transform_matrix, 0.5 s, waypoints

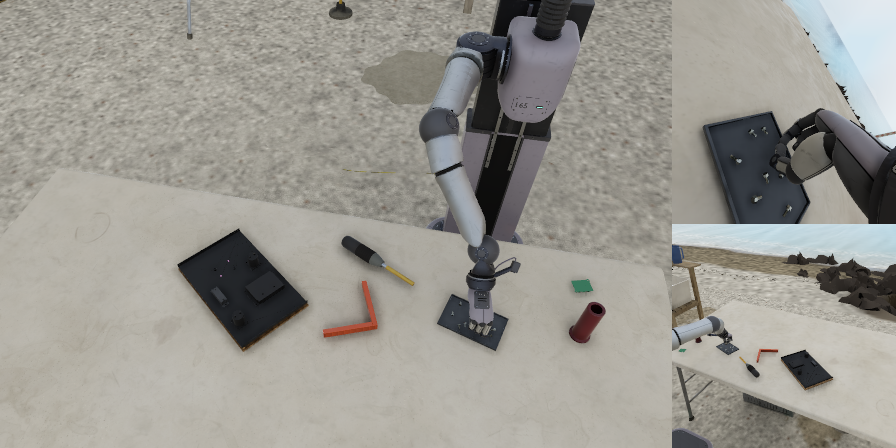R 629 -57 18, 0 0 -100, 99 15 0, 0, tips 15 34 90, 16 45 91, 5 37 55, -8 35 49. Base. Camera 1311 -244 1125, -64 -15 -76, -21 98 -1
matrix: -0.148 0.989 -0.002 0.629 0.989 0.148 0.002 -0.057 0.002 -0.002 -1.000 0.018; gripper: 0.000; thumb: 0.015 0.034 0.090; index: 0.016 0.045 0.091; middle: 0.005 0.037 0.055; ring: -0.008 0.035 0.049
base: 0.000 0.000 0.000

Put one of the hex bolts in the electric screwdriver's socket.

matrix: -0.148 0.989 -0.003 0.630 0.989 0.148 0.002 -0.056 0.002 -0.003 -1.000 0.052; thumb: 0.015 0.035 0.090; index: 0.016 0.043 0.090; middle: 0.005 0.037 0.056; ring: -0.008 0.034 0.050
